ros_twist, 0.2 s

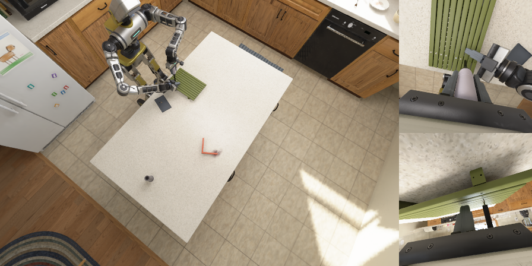R 479 -22 54, 19 79 -58, -97 24 0, 0. L 440 -15 191, 0 0 -100, -6 -100 0, 34. Base. Camera 1066 -690 1364, -13 27 -95, 85 53 4

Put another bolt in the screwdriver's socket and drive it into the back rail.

right_twist: {linear: {x: 0.000, y: 0.000, z: 0.000}, angular: {x: 0.00, y: 0.00, z: 0.00}}
right_gripper: {position: 0.000}
left_twist: {linear: {x: 0.000, y: 0.000, z: 0.000}, angular: {x: 0.00, y: 0.00, z: 0.00}}
left_gripper: {position: 0.024}
cmd_vel: {linear: {x: 0.000, y: 0.000}, angular: {z: 0.00}}
